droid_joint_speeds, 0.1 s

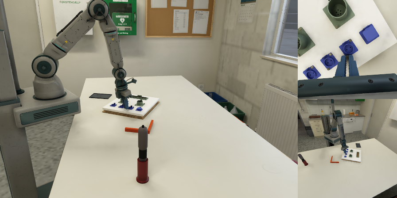R joints 24 40 6 130 -1 0 -18, 460 -117 49, 20 0 -98, -1 -100 0, 6. Torso joints 546. Base. Camera -253 -1186 569, 60 72 -34, 77 -64 2

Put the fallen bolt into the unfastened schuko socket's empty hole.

[0.00, 0.03, 0.00, -0.01, 0.00, -0.02, 0.00, 1.00, 0.000, 0.000, 0.000, 0.00]
